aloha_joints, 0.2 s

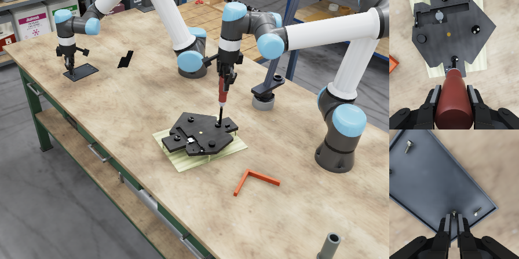R joints -47 27 106 135 90 -9, 556 -757 31, 2 -2 -100, 61 79 0, 8. L joints 41 -6 108 105 91 19, 316 29 264, 3 -2 -100, -37 -93 0, 36. Camera 1241 849 1063, -53 -55 -64, -74 67 4
[0.708, -0.099, 1.891, 1.825, 1.585, 0.324, 0.42, -0.823, 0.479, 1.856, 2.357, 1.567, -0.164, 0.09]

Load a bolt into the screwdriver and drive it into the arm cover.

[0.708, -0.101, 1.895, 1.829, 1.585, 0.323, 0.31, -0.823, 0.481, 1.857, 2.359, 1.567, -0.164, 0.10]
